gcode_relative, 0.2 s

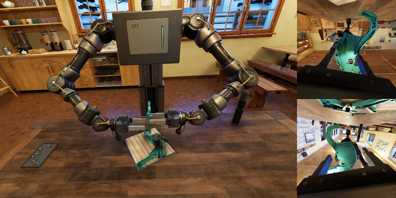R 408 -32 148, 0 100 -2, -94 -1 -35, 94. L 402 13 177, 0 -100 0, 97 0 26, 68. Base. Camera 913 33 572, -87 -5 -49, -3 100 -5

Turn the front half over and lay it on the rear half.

T1 G91 G1 X1.2 Y10.0 Z2.3 A0.5 B0.3 C-0.8 S77.8
T2 G91 G1 X0.0 Y0.0 Z0.0 A0.0 B0.0 C0.0 S58.3
